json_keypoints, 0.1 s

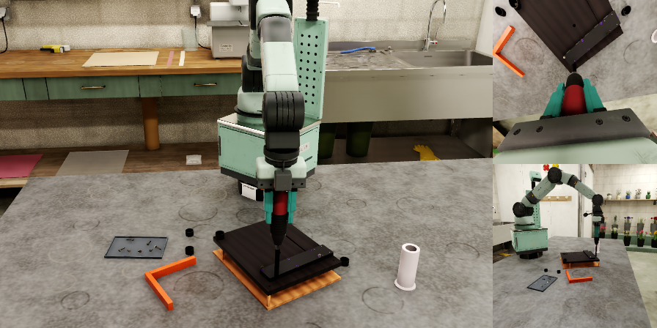R 437 355 220, 1 0 -100, -67 74 -1, 34. Camera 1141 840 712, -71 -58 -40, -63 78 0
{"arm": {"points": [436.1, 355.1, 340.2, 455.2, 335.3, 220.3, 419.0, 374.9, 220.0]}}

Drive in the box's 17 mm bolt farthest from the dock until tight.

{"arm": {"points": [437.4, 354.5, 334.5, 453.6, 338.3, 214.7, 424.0, 370.7, 214.4]}}
